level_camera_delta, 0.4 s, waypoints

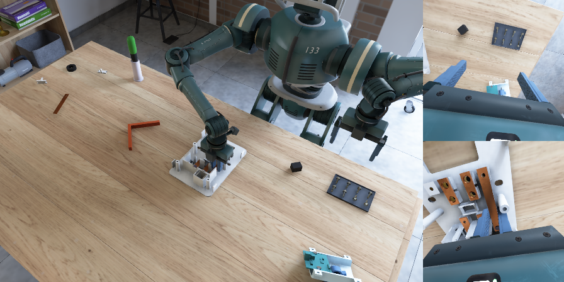R 21 997 762, 1 100 -1, 82 -1 -58, 18. L 419 761 652, 0 100 0, 82 0 -57, 110. Base. Camera 1027, 0 75 66, 100 0 0

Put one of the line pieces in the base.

R500486501500500500500 L500500500 B500500500
